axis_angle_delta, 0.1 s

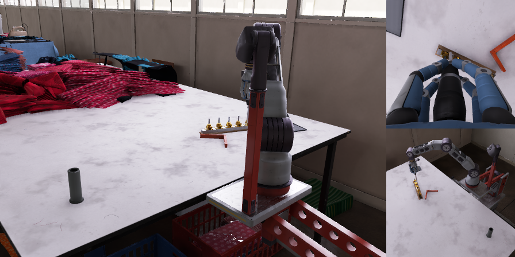R 798 -450 187, 0 -1 -100, -12 99 -1, 5, tips 19 -11 146, 18 10 145, -18 10 145, -18 -12 146. Base. Camera -368 975 635, 71 -63 -33, -66 -75 2

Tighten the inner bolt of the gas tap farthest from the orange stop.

position: 0.0 0.0 -0.7; gripper: 0.0; thumb: -0.3 1.6 -0.8; index: 0.8 -2.2 -1.2; middle: 0.8 -2.3 -1.2; ring: 0.8 2.4 -1.3
base: 0.0 0.0 0.0
